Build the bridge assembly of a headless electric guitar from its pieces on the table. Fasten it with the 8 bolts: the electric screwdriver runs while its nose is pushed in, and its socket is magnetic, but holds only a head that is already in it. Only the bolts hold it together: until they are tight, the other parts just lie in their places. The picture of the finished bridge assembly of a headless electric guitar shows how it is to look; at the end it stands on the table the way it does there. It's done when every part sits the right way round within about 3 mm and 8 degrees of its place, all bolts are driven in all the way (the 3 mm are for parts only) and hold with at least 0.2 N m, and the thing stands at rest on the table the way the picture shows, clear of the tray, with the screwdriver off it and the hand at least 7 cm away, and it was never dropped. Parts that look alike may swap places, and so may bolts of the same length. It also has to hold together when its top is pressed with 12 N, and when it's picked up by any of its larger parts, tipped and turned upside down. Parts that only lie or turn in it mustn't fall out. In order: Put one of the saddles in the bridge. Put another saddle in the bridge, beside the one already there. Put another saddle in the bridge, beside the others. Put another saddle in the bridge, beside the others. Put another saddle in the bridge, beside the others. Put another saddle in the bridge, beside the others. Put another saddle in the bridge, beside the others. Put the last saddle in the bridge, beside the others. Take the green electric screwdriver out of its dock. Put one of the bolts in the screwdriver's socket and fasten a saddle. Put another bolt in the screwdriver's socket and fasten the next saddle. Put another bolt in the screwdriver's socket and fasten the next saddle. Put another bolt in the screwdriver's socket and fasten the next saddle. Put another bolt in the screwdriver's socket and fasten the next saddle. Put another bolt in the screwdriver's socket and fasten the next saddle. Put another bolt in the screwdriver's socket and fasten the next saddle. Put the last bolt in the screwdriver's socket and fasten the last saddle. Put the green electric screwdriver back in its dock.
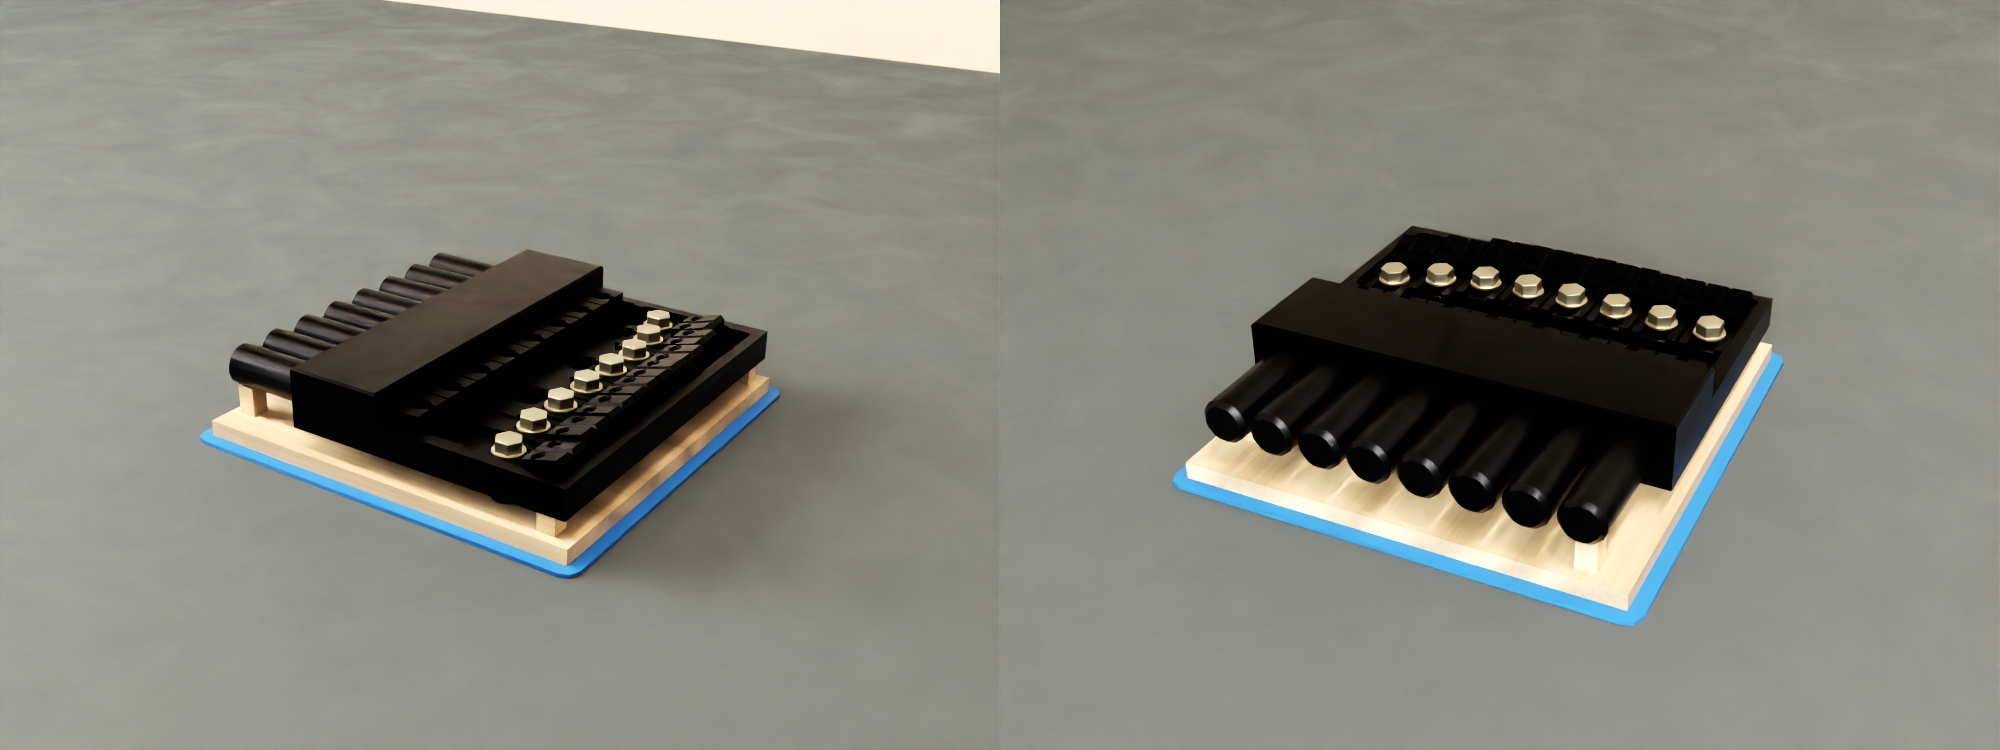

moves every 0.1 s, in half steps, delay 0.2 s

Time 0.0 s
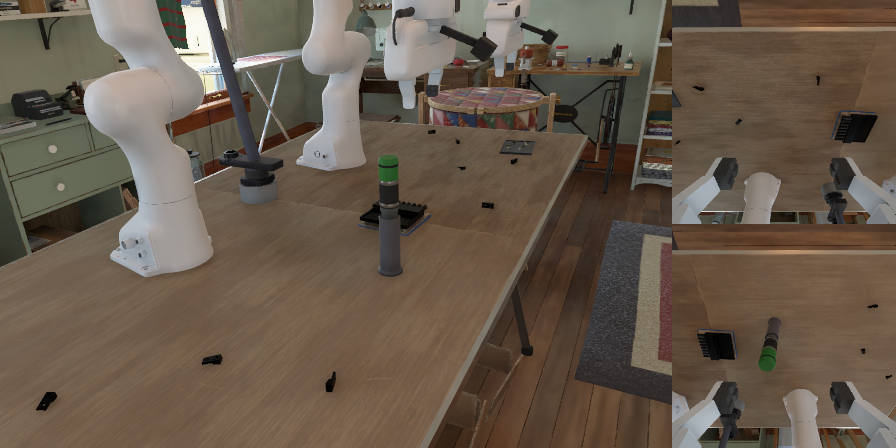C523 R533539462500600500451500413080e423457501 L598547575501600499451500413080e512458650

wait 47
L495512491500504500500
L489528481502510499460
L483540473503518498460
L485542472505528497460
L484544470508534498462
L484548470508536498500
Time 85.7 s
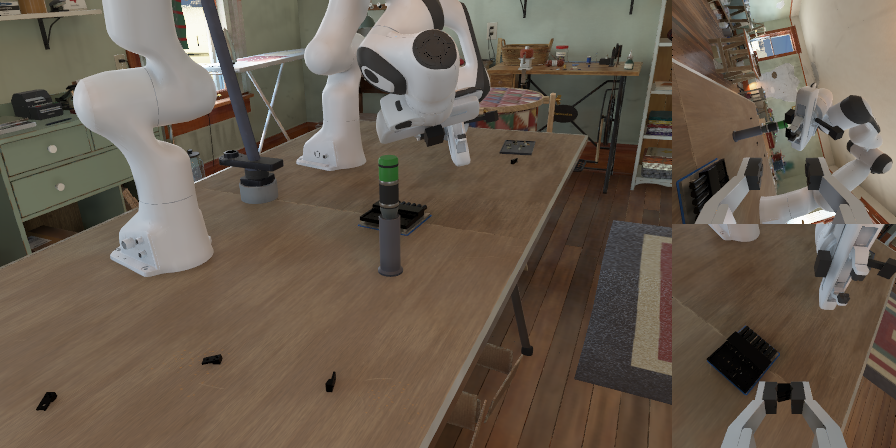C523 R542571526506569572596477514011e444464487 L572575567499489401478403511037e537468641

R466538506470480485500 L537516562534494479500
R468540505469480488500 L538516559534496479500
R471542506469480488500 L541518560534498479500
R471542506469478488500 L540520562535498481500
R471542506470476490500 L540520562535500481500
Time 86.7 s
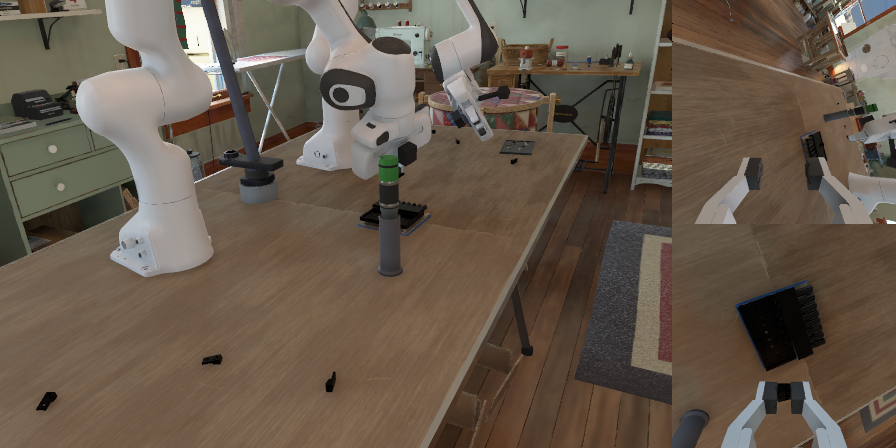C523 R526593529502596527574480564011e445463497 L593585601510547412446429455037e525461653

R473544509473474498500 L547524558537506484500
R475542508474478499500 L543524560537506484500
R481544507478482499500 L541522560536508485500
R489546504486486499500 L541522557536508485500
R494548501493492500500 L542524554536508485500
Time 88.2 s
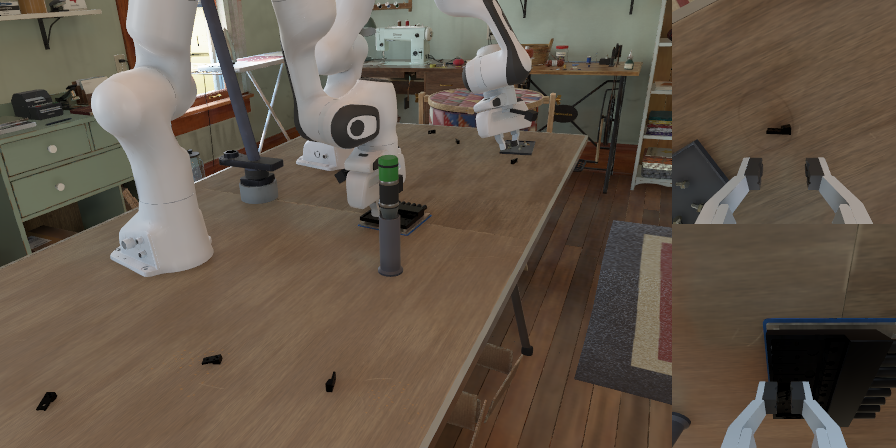C523 R520613531500600500555500584011e459471502 L625613639517595474419499442037e549476640

L502510499
hold
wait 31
R499502498
R499504498
R497506499
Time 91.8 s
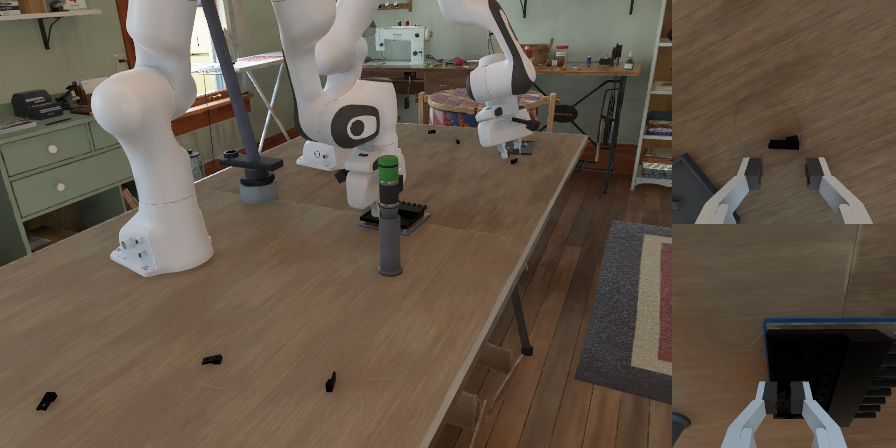C523 R520613531500600500555500584011e459471502 L625616638518595475419500442037e551478639

R500506500
hold
R502504499
R500504500
R500504500
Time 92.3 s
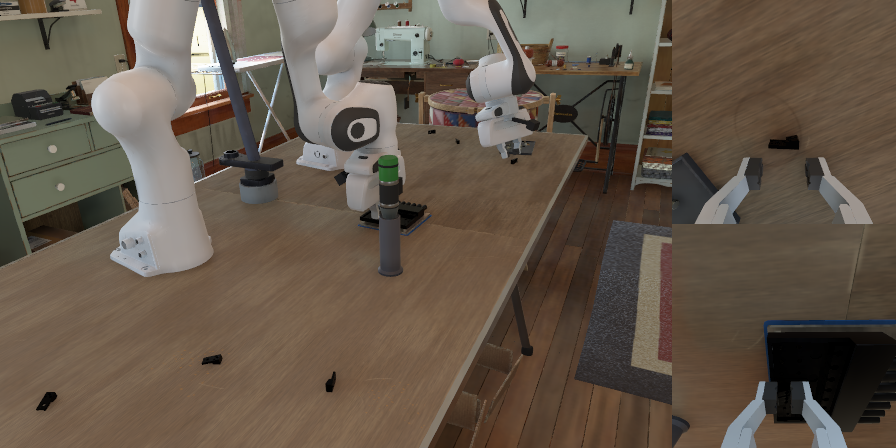C523 R520615531500600500555500584011e460472502 L625616638518595475419500442037e551478639

R500504500
hold
R500504500
hold
R500504500
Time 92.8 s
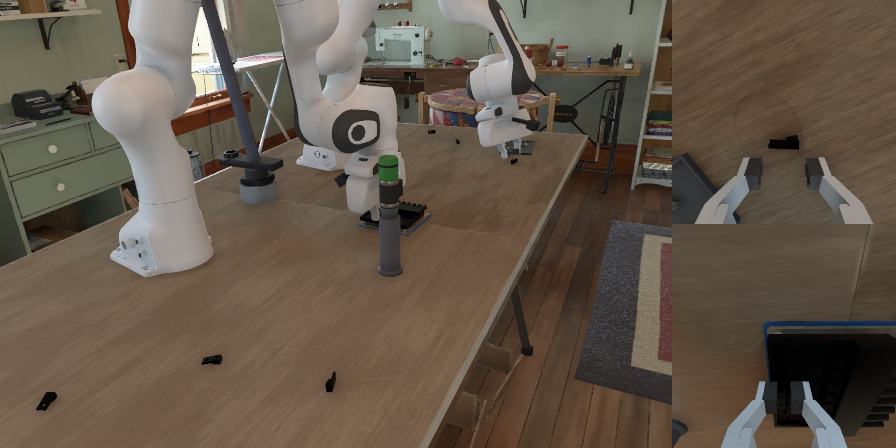C523 R520616531500600500555500584011e461473502 L625616638518595475419500442037e551478639

hold
hold
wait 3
Re505506478
hold
hold
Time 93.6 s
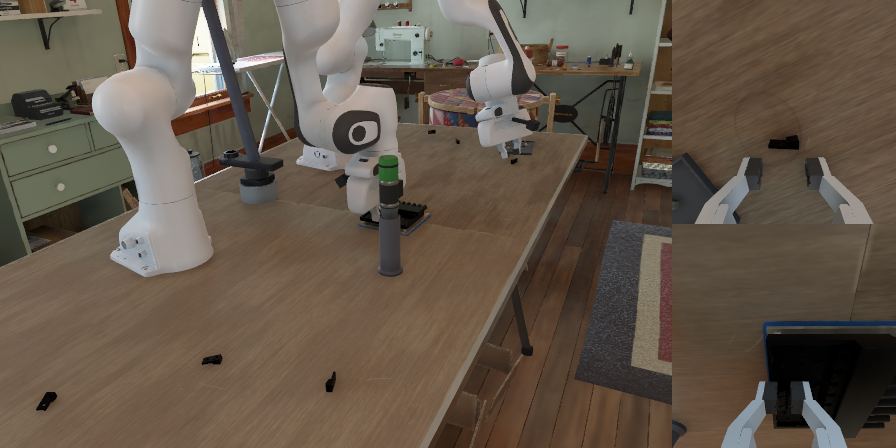C523 R520616531500600499555500584011e462473501 L625616638518595475419500442037e551478639

L500500500
hold
R500500500
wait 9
R500498500
hold
hold
hold
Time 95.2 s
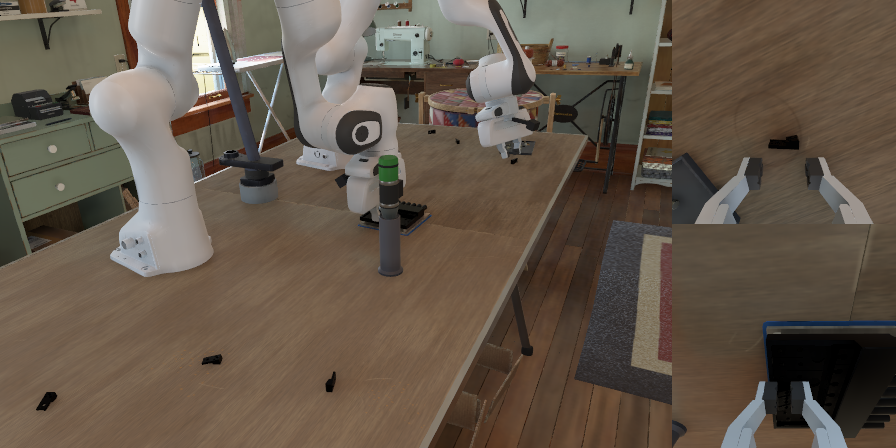C523 R520616531500600500555500584011e462473499 L625616638518595475419500442037e551478639

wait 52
R500500500500500500515
R500500500500500500506
hold
hold
hold
L502504499500502500500
L504508495500504500500
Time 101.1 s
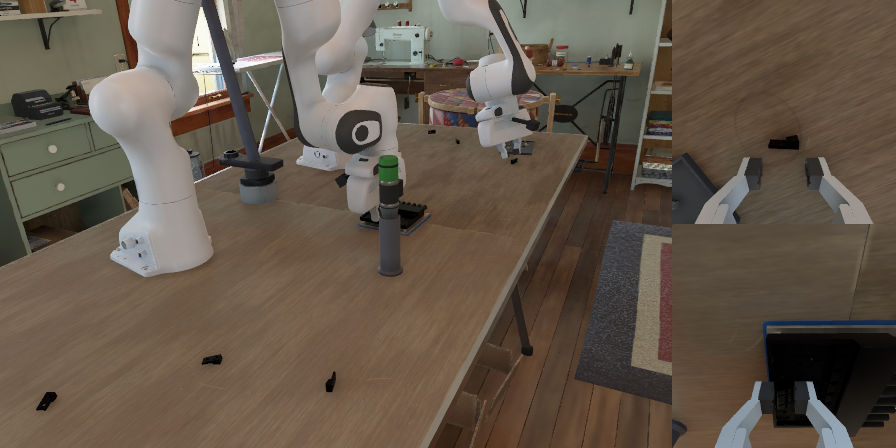C523 R520616531500600500555500584017e462473499 L625616638518595475419500442037e551478639

R498492501 L504510495500504500500
R498484501 L503510498
R500472500 L500510500
R502464499 L502508499
R502458499 L502504499
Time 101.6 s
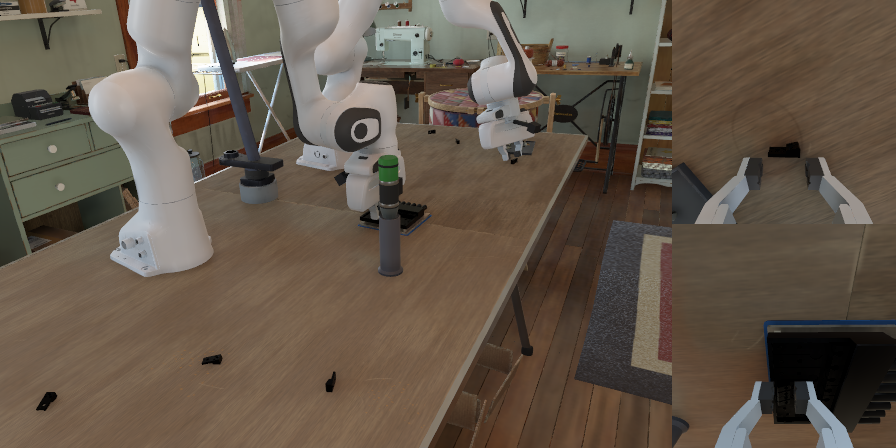C523 R519613531500600500555500584017e459471499 L626619638517595474417500444037e553480639

R499460498
R499474498 L500502500
R501490497
hold
hold
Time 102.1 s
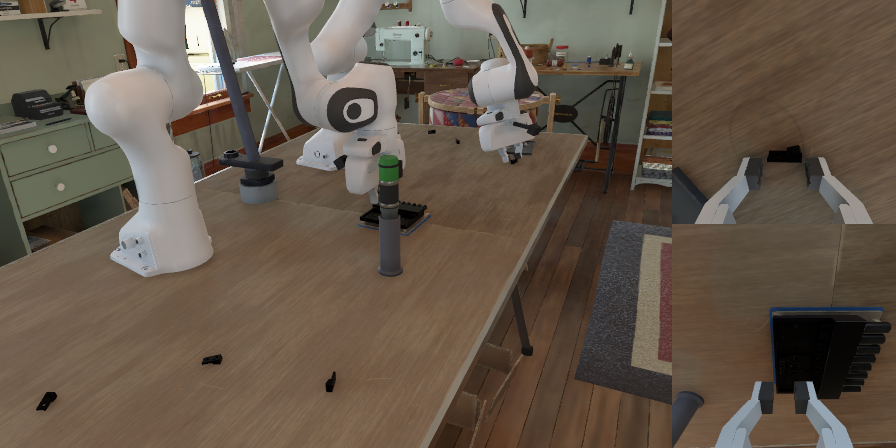C523 R519605530500600500555500584017e452467500 L626620638517595474417500444037e554481638

L500498500500500500484
hold
L500500500
hold
hold
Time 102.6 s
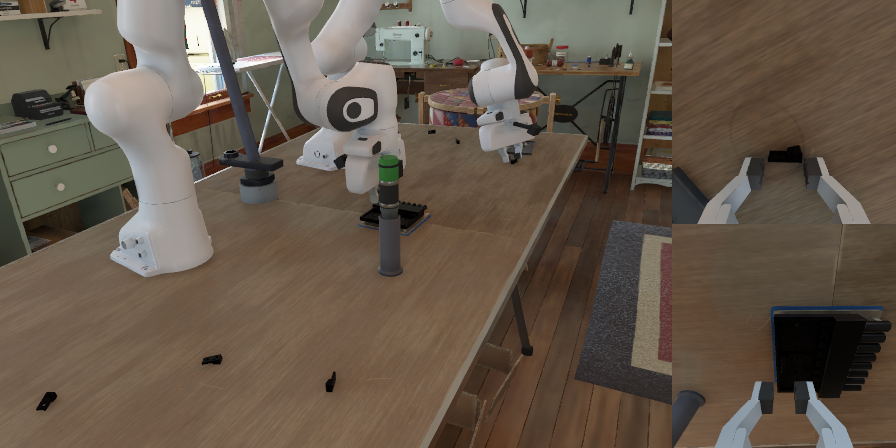C523 R520605530500600500555500584017e452467500 L626619638517595474417500444027e554481638

hold
L500502500500500500490
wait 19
L500496500
L499478498
L496454493497502499500
L486434480492506498500
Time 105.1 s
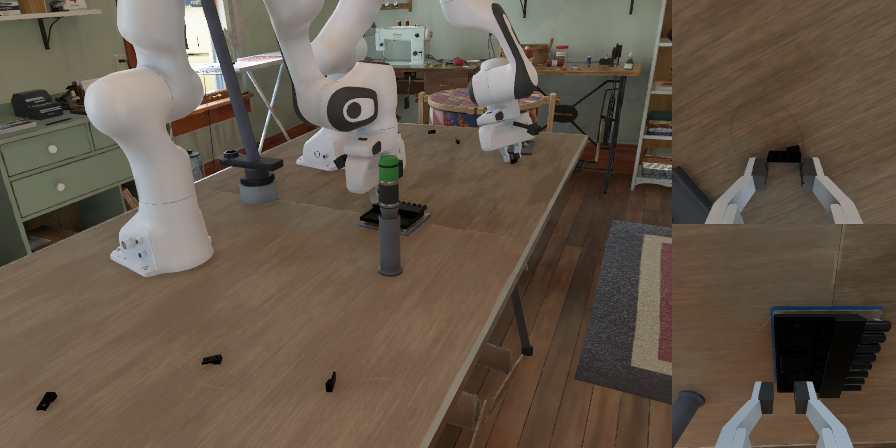C523 R520605530500600500555500584017e452467500 L626618638517595474417500444027e553479639

L472428470486510497500
L463428454478516495500
L456434447473518493500
L453440442470520493500
R501494502 L449444439469520491500
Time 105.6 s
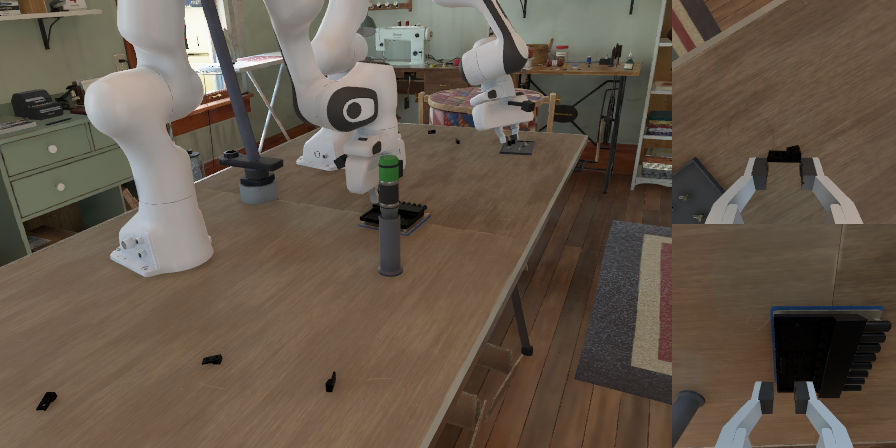C523 R520605530500600500555500584017e452467500 L619600628518589459412496453027e538467646

R502476503502502499500 L446450437468520489500
R508456505503504498505 L443454436467520487500
R520440509505510497500 L443458429468520486500
R532434514508518498500 L447460424467520485500
R545432517512526497500 L448466422467518485500
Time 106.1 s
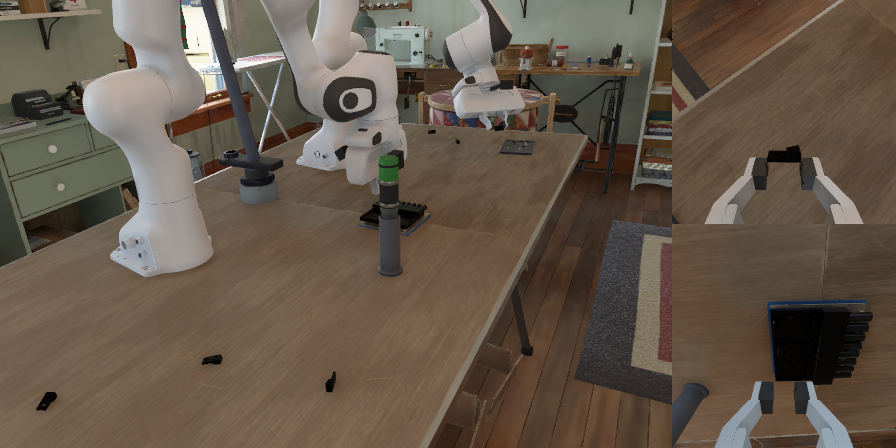C523 R522596531502600502558497582020e445463502 L604587611518572433404496471027e524460652

R554436519517530497497 L447472424467516485500
R559438520519532496500 L446474423466516483500
R563440523520534498500 L446476423466516483500
R567446522520534498507 L448478422466514483500
R572452522521532499500 L449482423466514483500
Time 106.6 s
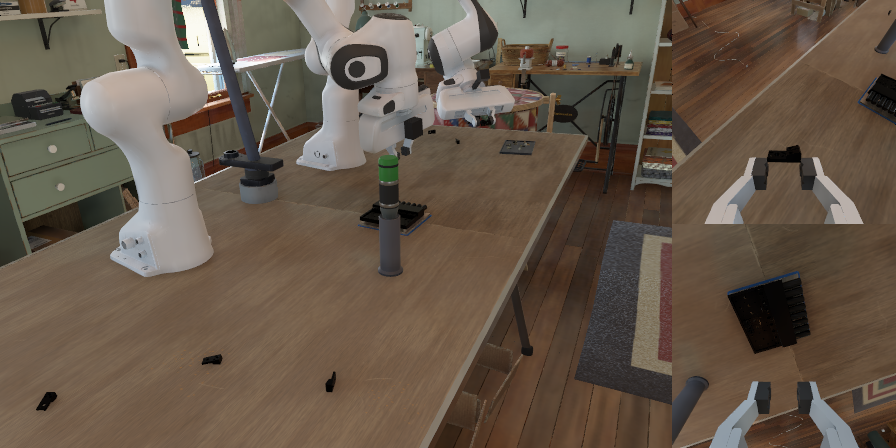C523 R536579537507599515578485561019e440461504 L590579591515547413401505486027e519459653

R572458527519532500500 L455486422465512481500
R574462530519532500500 L464488421467510480500
R574468533522532501500 L472496426471508483500
R577472531523530503500 L480504435476508487500
R576480536520528502500 L489510451480506491500
